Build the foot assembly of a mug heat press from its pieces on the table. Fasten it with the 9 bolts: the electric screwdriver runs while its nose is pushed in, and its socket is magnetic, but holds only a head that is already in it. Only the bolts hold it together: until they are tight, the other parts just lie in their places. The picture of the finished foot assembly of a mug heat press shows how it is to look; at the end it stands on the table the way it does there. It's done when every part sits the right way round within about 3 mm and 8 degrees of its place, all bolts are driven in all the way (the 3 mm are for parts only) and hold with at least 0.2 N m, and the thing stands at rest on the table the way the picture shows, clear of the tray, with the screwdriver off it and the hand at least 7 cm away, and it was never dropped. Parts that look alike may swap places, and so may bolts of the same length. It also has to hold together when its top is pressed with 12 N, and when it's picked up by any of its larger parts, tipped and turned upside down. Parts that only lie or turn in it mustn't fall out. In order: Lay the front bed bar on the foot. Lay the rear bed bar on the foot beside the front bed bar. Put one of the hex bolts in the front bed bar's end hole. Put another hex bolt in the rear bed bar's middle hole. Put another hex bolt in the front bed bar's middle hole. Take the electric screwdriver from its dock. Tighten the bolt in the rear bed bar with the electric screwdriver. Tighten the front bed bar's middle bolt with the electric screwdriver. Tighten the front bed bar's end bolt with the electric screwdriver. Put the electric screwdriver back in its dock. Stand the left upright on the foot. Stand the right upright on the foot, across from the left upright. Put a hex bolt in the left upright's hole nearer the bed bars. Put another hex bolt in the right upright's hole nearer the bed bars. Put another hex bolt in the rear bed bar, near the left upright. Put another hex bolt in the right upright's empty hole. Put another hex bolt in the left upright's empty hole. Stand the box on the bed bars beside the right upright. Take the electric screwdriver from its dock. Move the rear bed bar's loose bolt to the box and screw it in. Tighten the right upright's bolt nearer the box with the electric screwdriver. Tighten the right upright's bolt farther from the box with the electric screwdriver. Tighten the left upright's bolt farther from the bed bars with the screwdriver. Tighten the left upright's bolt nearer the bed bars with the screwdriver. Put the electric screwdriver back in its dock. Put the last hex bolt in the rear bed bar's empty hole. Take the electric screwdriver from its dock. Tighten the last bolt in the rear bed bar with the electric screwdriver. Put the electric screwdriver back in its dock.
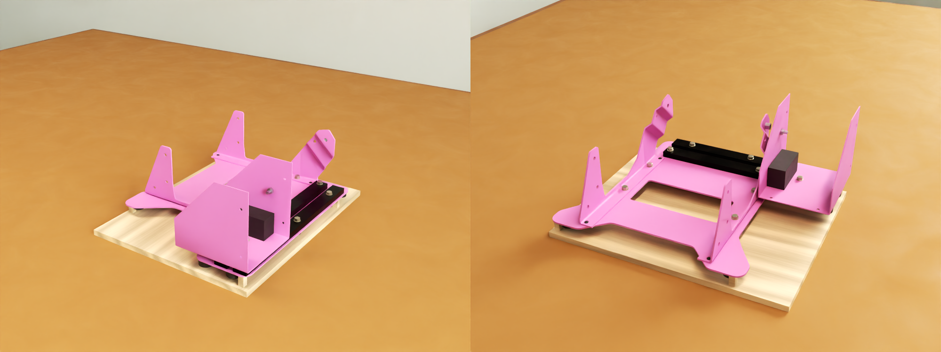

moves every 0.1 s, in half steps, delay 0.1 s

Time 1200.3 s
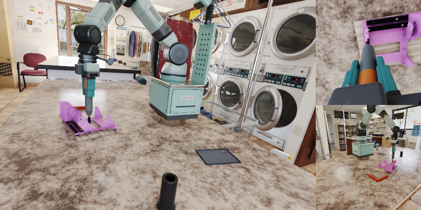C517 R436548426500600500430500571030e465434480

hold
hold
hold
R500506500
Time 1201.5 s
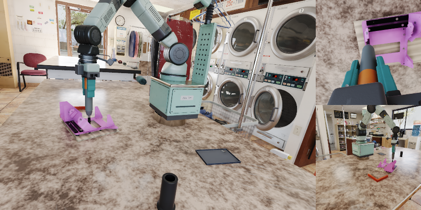C517 R436548426500600500430500571030e464435480

hold
hold
hold
R500508500
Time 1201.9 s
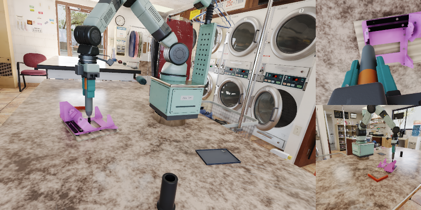C517 R436548426500600500430500571030e464435480

hold
hold
hold
hold
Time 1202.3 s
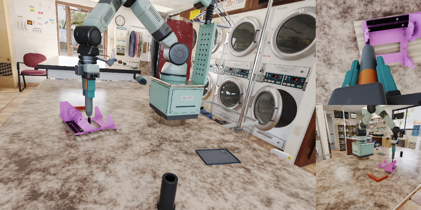C517 R436549426500600500430500571030e464435480

hold
R500508500
hold
hold
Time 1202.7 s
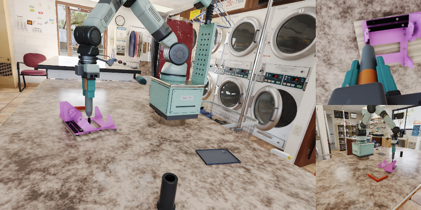C517 R436549426500600500430500571030e464435480

hold
R500508500
hold
hold
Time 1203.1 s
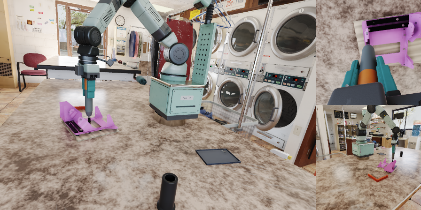C517 R436549426500600500430500571030e464435480

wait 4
R500486500
R502446500
R502436500
R501456498
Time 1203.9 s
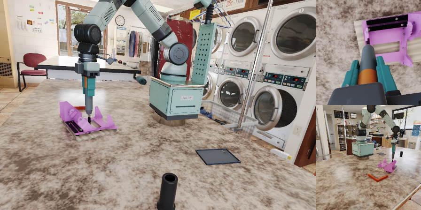C517 R437545426500600500430500571030e466433481

hold
hold
hold
hold
hold
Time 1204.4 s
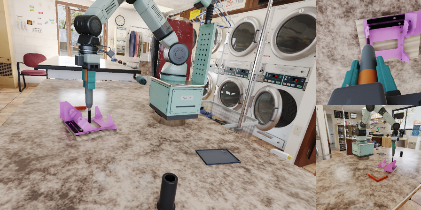C517 R437540426500600500430500571030e468430482

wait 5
R500498500
hold
R503484497
R508464492498498500500e511488510
R526458471498492500500
R547462449500486500500
R564474428500480500500
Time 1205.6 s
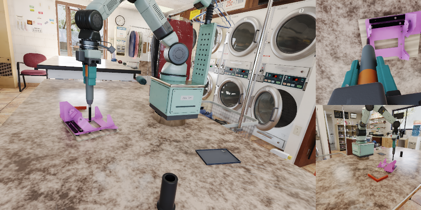C517 R439534424500600499428500570030e470428483

R570480418500478500500
R573486413500478500500
R576488411500478500500
R576490411500478500500e511518444
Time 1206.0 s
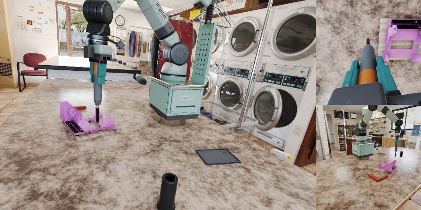C517 R453530408500600499419500559030e474428474

R574490415500480500500
R577488414500480500500
R576486417500480500500
R579488414500480500500
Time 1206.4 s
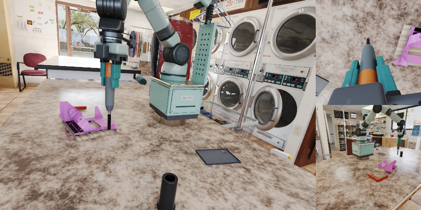C517 R469528390500600500411500546030e477431462

R576492417498480500500
R574496417498482500500e521536437
R577496414500482498500
R576494417500482500500
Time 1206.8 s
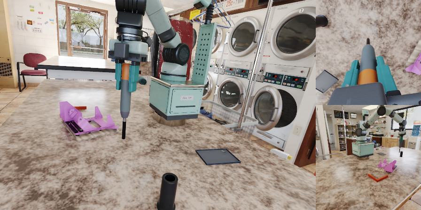C517 R485527373499600499406500533030e482437449

R578490416498482500500
R578488418498484500500
R582490417500484500500
R581494422500486500500
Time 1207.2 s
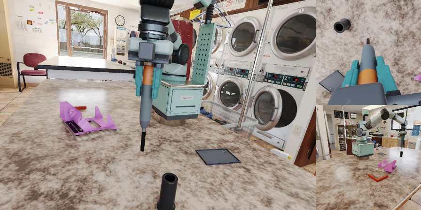C517 R501525356500600500402500521030e491446434

R572500432500488500500
R552508452498490500500
R532518471
R514516488
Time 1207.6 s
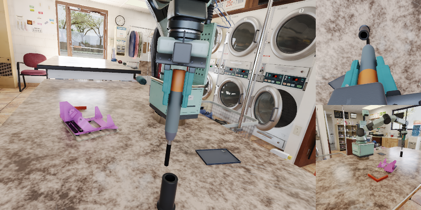C517 R515526342500600500401500512030e504457422

R505508497500498498500
hold
R498498500500500500500
hold
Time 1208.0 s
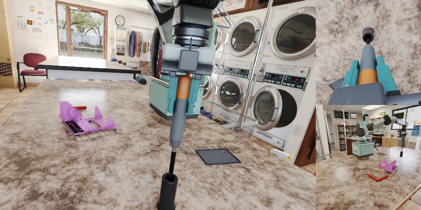C517 R517528340500600499401500510030e505459421

hold
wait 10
R500502500
R500510498
R500522498
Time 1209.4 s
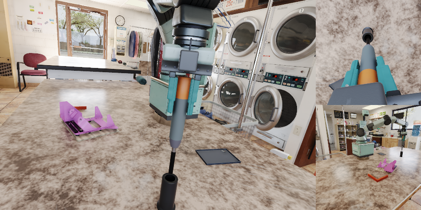C517 R517528341500600499401500511030e505459421

R499534496
R499544496
R499552496e491530490
R498552499
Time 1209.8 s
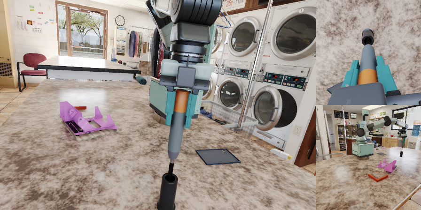C517 R517536340500600499401500511030e504462420

R499550504
R501544504
R499538504
R499524502
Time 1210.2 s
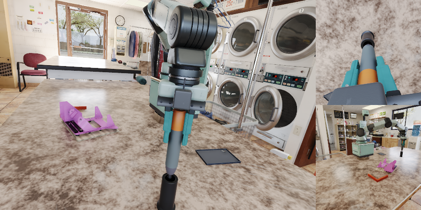C517 R517547340500600499401500511030e503467418

R498508500
hold
R500498500
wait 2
R500500500
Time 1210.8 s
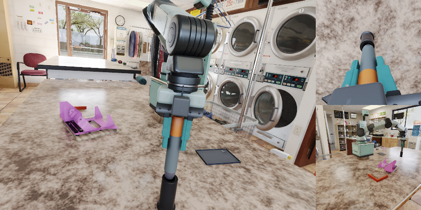C517 R517549340500600499401500511030e502468418

R502502500
R502506500
R501510498
R501510498
R502510500
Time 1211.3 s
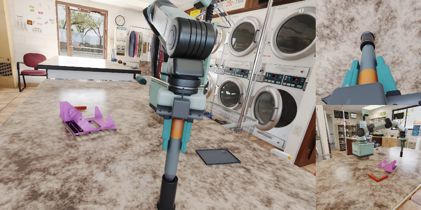C517 R517551340500600499401500511030e502469418

R502506500
hold
R500498500
hold
hold
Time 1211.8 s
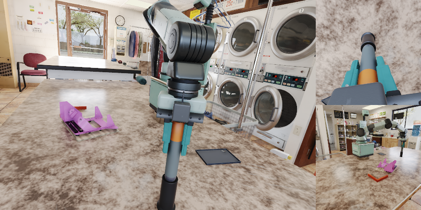C517 R517552340500600499401500511030e503470417

hold
hold
hold
hold
R500500500500500500524
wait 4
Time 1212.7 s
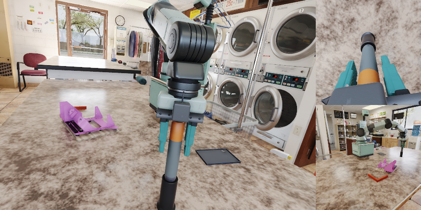C517 R517552340500600499401500511052e503470417

hold
R500498500
R500486500
R500470500
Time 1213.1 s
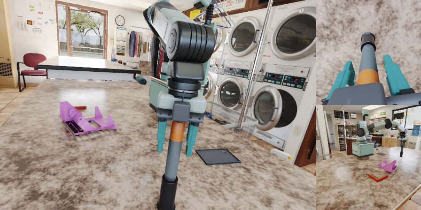C517 R517552340500600499401500511054e503470417

R500452500
R500440500
R499432496
R501436496
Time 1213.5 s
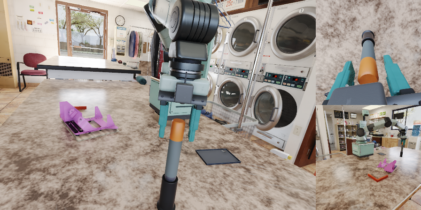C517 R517541340500600499401500511054e503465419

R500444498
R500456500
R498476500
hold
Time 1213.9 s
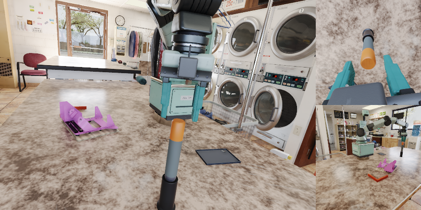C517 R517530339500600499401500511054e505461420

hold
R500500500
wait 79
R503490503502496500500
R506474507502492500460
R518470514504480501460
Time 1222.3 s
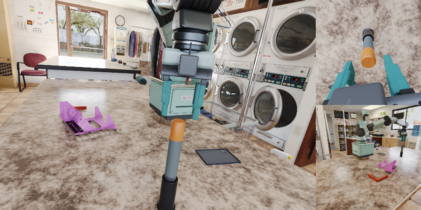C517 R517530340500600500400500510054e505460420

R533484525506466500460
R545500532510454499468
R546512536512446499500
R549518537512444499500e501504498
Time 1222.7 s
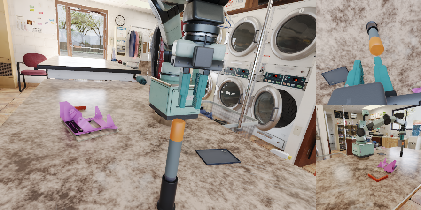C517 R523526344500600504401500488015e507457421

R551520539514442497500
R547522540514444497500
R547522540513444495500
R545522538513446495500
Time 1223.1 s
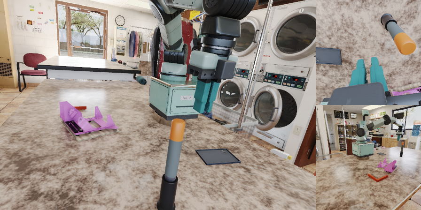C517 R533530352498599513414505449012e507458421

R544522536513446495500
R544522534513444495500
R544522534515444492500
R542524537515444492500
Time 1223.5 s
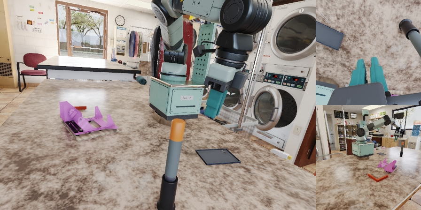C517 R542534360495598520441513421012e510459419

R540524537514444490500
R536522536514446490500
R536522536516446490500e509524487
R534522537516446490500
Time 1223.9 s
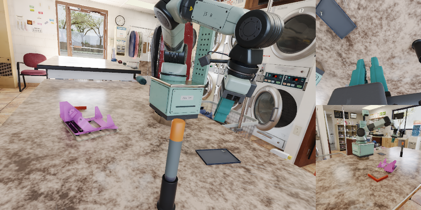C517 R551539367492596528477525406012e512462417

R536524538516446490500
R536526536518446489500
R534526535518446489500
R534528535519446487500
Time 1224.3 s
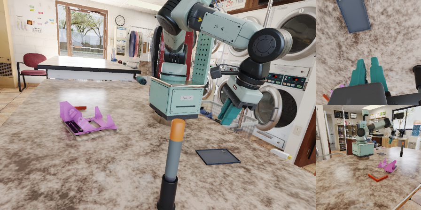C517 R558544375487593534516536408012e516467415

R530526536519448485500
R530528538519448485500e514534488
R528530536519448485500
R528532536521448486500
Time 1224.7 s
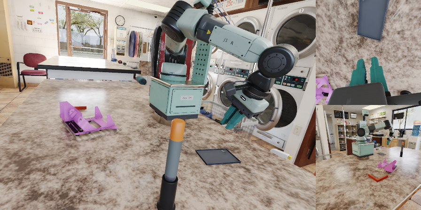C517 R564550382481589540552544427012e519473413

R525532535521450486500
R527532534521448484500
R525534533522450482500
R527536534523450484500
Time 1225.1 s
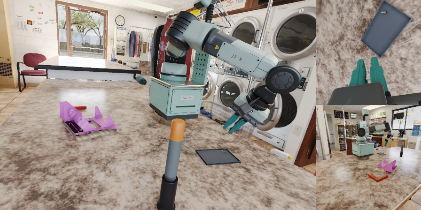C517 R570556390474585545579546459012e524480411

R525536535525450483500e525546494
R525534535525450483500
R523532533525452483500
R525532535526452481500e539524500
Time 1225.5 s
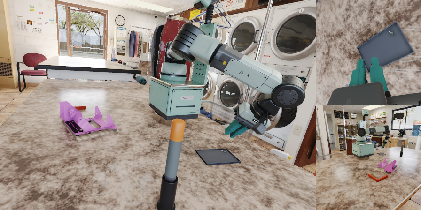C517 R575564397467581549592539497012e529489409

R525532533526454481500
R523534533528454481500e544522501
R520536532529454482500e544522503
R518538529529456482500
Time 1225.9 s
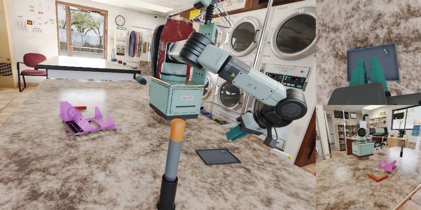C517 R580570404460575552591523535012e537494410

R517538527527460483500
R514538523523468486500
R513536517515478492500
R506526509507490496500
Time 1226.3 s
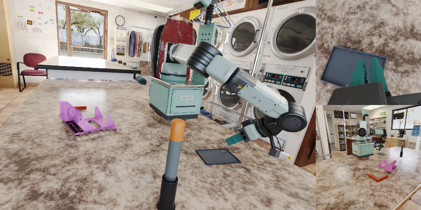C517 R584578410453570554578504562012e545502411

R503512503
hold
hold
hold
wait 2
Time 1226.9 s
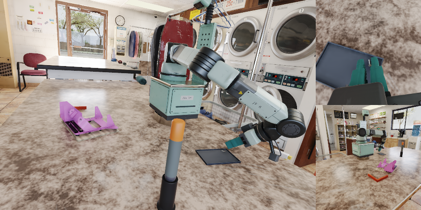C517 R584582411452569554575500566012e547504411

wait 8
R498502500
R495512503500498500500
R492522508500496500500
R490524509500496500500
R491520506
